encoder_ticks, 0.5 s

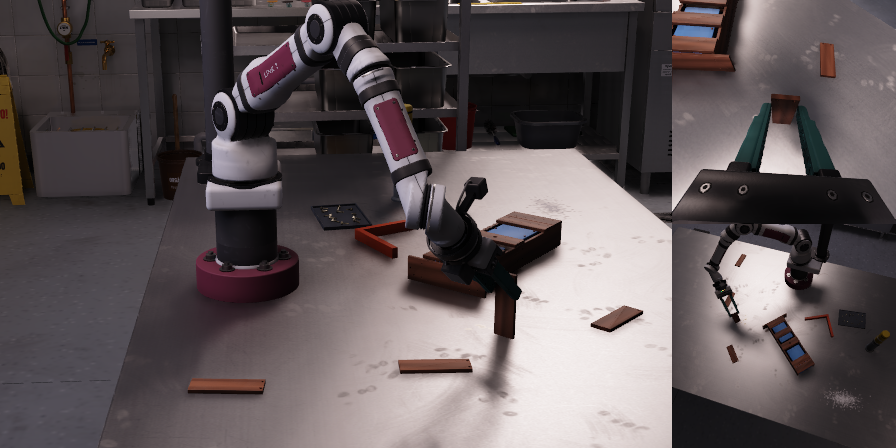R joints 58 53 91 34 75 19, 368 -252 79, 53 52 -67, 70 -72 0, 33. Camera 49 -1636 621, 6 95 -30, 100 -6 -1
2708,2647,3081,2431,2900,2268,33

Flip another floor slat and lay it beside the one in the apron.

2661,2562,3161,2438,2836,2260,30
